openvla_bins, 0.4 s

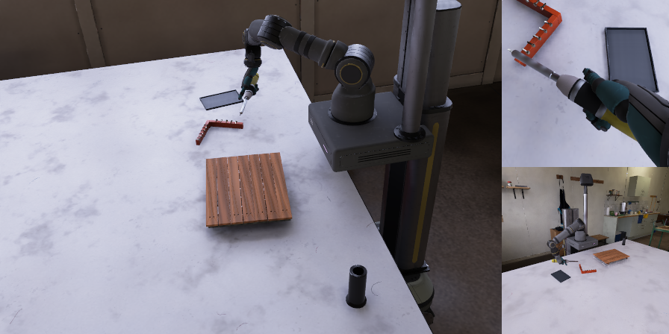R 26 -253 2032, 53 85 1, -72 45 54, 0, tips 54 81 66, 17 30 70, 4 23 58. Base. Camera 1802, -6 -80 -59

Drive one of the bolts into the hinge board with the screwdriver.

122 122 105 127 125 116 0 128 128 128 128 128 128 128 128 128 128 128 128
